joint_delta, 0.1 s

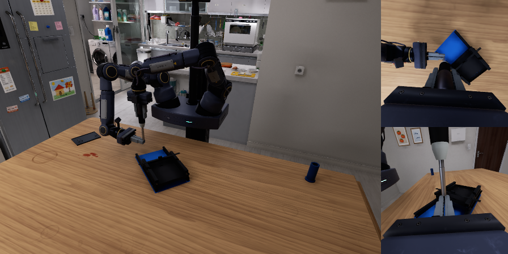R joints 20 67 -7 91 63 80 18, 453 -97 113, 0 100 -10, 100 0 0, 3. L joints -18 55 37 77 -44 78 64, 455 -87 268, -1 0 -100, 1 100 0, 32. Torso joints 553. Base. Camera 1300 501 723, -83 -32 -46, -37 93 3

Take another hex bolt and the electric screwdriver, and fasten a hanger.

R500500500500500500500515 L499498499504497496504490 B500500500
